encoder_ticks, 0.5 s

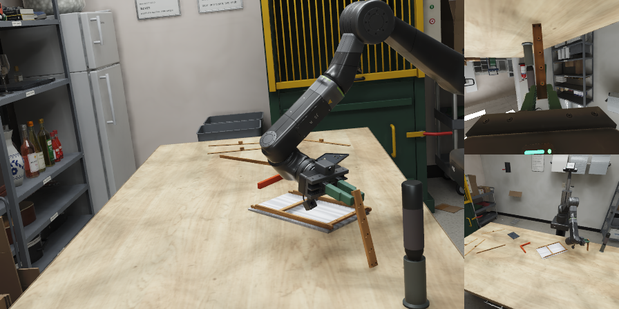R joints -19 68 61 68 97 48, 493 345 911, -61 76 -21, -78 -62 0, 21. Torso joints 479. Base. Camera 601 1511 1312, 12 -96 -24, -99 -9 -11
1827,2816,2741,2825,3149,2597,21,479,0,0,2048

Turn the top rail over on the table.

1861,2832,2711,2782,3155,2598,20,479,0,0,2048
